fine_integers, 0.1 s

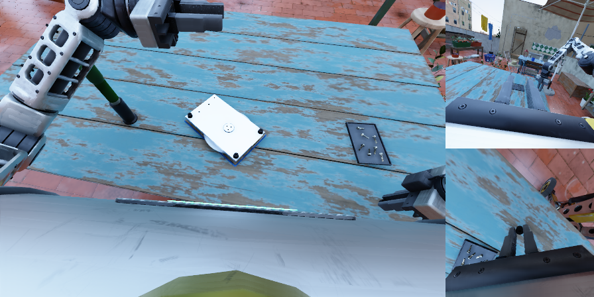R 186 -390 814, 0 4 -100, -72 69 3, 15. L 420 38 1074, 0 -100 0, -100 0 0, 27. Base. Head 4 64. Camera 102 4 1226, 44 3 -90, 7 -100 0
18629,-38983,81372,-12215,28761,567,1513,41993,3795,107447,12098,-12052,12095,2692,0,0,0,702,11180

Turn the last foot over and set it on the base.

20634,-35967,84642,-9635,29356,2242,34,41995,3799,107441,12102,-12054,12094,2692,-16,4,5,708,11175
